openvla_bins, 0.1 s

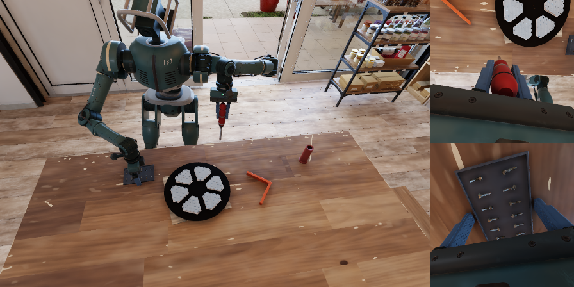R -380 149 1140, -3 66 75, -21 -74 64, 106. L 31 -122 1009, -4 83 56, -100 -4 -2, 30. Base. Camera 983, 4 -66 -75

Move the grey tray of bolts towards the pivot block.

129 128 128 128 128 128 255 128 128 128 128 128 128 0 128 128 128
